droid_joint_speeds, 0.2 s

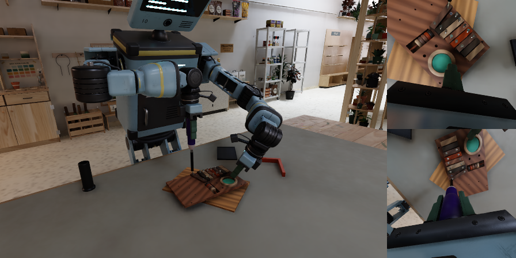R joints 107 21 -91 116 -94 89 15, 370 -35 198, 0 0 -100, 98 -18 0, 34. L joints 82 14 -76 56 94 -91 -111, 490 75 44, -46 -27 -85, -50 86 0, 0. Torso joints 457. Base. Camera 1022 -445 472, -80 51 -31, 55 83 -3

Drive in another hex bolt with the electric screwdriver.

[0.00, 0.00, 0.00, 0.00, 0.00, 0.00, 0.00, 0.82, 0.00, 0.00, 0.00, 0.00, 0.00, 0.00, 0.00, 1.00, 0.000, 0.000, 0.000, 0.00]
